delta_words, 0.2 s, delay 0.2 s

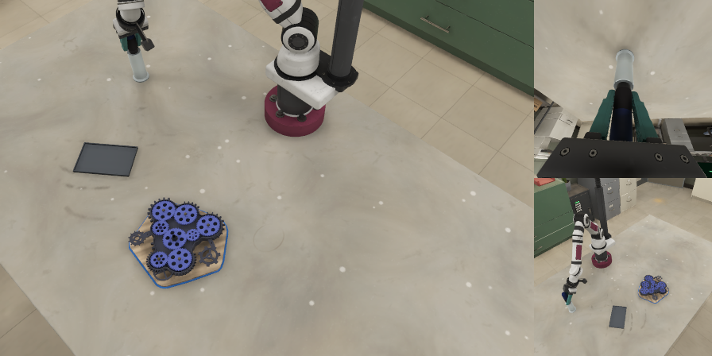R -380 902 1079, -25 88 40, -85 0 -53, 29. Camera 1024, 0 82 57, 100 0 0

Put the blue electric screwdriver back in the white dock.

R up 1 tipaway 0 open 25
